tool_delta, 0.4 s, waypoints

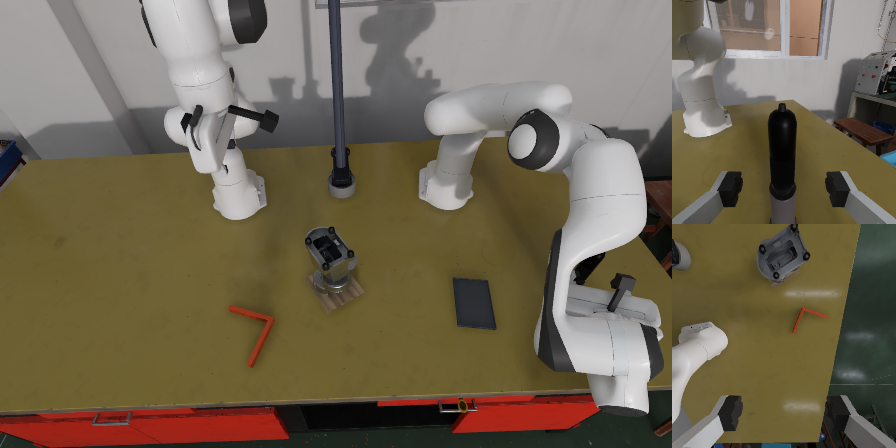R -221 402 543, 0 100 -1, 2 -1 -100, 70. L 554 714 451, 29 0 96, 96 0 -29, 70. Camera 884, -3 74 67, 100 4 0

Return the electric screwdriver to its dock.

done
